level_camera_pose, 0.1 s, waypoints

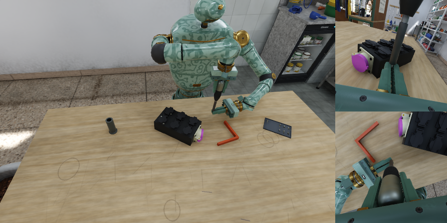R 258 536 667, 0 100 -3, -100 1 5, 34. L 267 694 668, -97 10 -21, -21 0 98, 4. Base. Camera 797, 0 72 69, 100 -1 0
R565634417500600497400501505034 L567674417403510479479500598004 B500500500

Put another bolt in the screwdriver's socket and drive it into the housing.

R565635417500600498400500505024 L567673417403510479479500598004
